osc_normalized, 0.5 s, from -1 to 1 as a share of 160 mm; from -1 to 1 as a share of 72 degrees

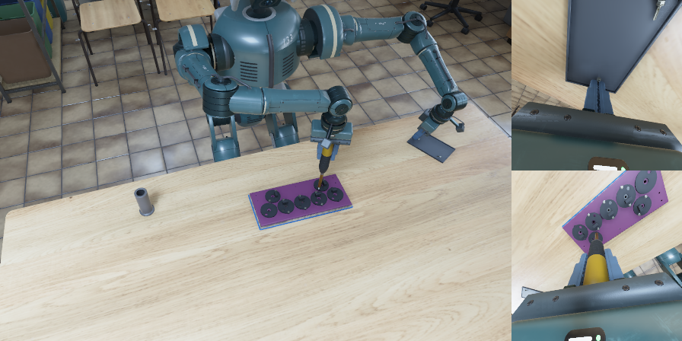R 414 88 191, 0 1 -100, -42 -91 0, 30. L 290 550 17, -26 -15 -95, 51 -86 0, 2. Base. Camera 1074 -352 1031, -61 20 -77, 31 95 1

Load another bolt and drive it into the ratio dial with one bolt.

[-0.001, 0.000, -0.036, 0.000, 0.000, 0.000, 1.00, 0.000, 0.000, 0.000, 0.000, 0.000, 0.000, 1.00, 0.000, 0.000, 0.000]
